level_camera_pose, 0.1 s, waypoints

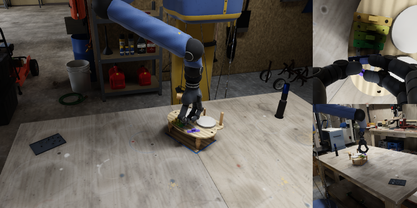R 156 664 997, 0 100 1, 69 -1 72, 5, tips 0 -16 159, 15 14 161, -15 8 159. Base. Camera 793, 0 50 87, 100 0 0
R539666499500600501569499572005t500500500i500500500m500500500 B500500500

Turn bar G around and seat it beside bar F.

R539666499500600500589499546000t500502499i500496498m500502500
